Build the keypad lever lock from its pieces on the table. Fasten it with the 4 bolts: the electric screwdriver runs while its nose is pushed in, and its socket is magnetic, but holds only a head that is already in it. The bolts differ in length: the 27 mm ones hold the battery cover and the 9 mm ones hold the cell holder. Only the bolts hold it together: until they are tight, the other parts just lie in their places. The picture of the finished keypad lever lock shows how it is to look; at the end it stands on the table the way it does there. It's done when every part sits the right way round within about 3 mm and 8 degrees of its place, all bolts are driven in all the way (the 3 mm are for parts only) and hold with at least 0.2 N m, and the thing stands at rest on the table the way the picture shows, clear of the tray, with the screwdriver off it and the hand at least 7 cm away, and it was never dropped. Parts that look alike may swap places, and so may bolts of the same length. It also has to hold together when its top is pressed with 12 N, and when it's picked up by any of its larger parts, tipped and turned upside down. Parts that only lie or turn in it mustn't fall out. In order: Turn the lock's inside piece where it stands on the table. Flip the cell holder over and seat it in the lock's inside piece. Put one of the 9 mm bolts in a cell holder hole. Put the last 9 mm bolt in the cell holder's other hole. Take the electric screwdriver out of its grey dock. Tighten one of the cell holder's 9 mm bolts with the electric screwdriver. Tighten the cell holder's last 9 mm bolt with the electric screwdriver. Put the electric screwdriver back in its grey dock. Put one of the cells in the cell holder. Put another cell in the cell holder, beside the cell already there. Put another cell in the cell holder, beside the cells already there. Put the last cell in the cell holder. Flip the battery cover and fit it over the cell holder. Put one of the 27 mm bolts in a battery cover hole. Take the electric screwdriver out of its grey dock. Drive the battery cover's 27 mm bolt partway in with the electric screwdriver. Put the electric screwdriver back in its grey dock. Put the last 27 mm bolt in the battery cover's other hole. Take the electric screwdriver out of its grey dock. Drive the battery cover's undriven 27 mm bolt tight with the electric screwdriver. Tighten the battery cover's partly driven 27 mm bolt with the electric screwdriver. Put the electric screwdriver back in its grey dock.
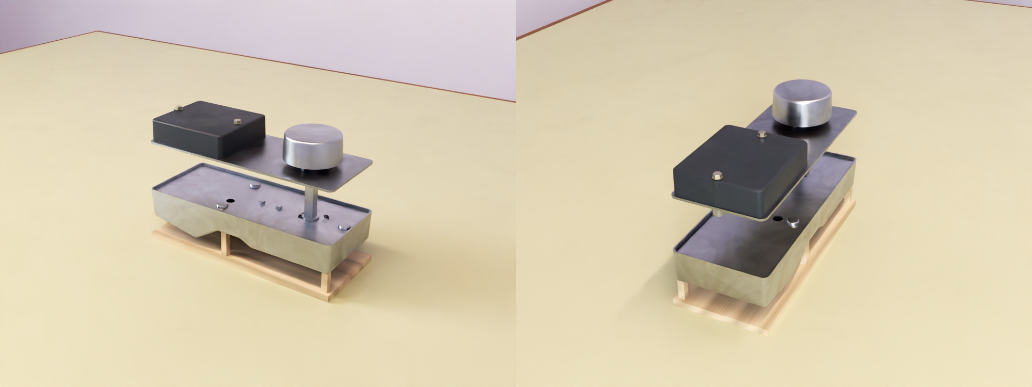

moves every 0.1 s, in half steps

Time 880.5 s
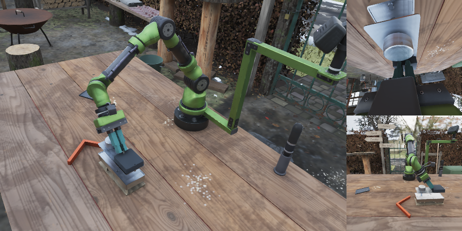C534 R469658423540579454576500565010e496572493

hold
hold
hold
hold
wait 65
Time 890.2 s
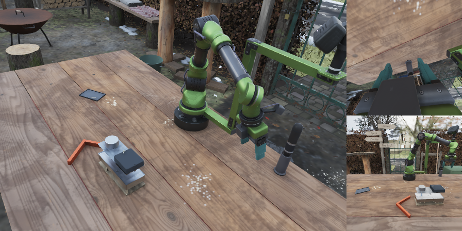C534 R579643419527595513458500591073e534565481

R582506521497474505500
R581506522497476503497
R577508523497478503500
R571510524497484505500e518512481
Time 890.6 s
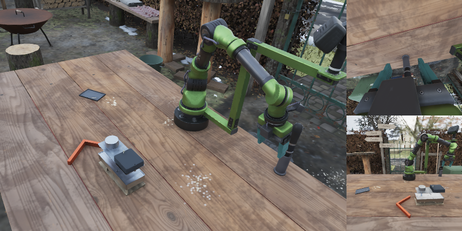C534 R594645424522596515444500583073e540567477

R564512528497490505500e509514481
R554512531495496505500e506510484
R551512534495498505500e507508488
R544510532495500505500e510508491
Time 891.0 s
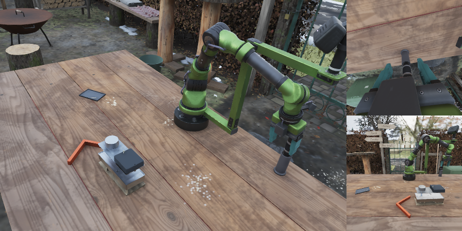C534 R608648431516598513440499580070e542570473

R539508529494500508500e512506492
R526504518495500505500e503510487
Re489512482
Re480514479
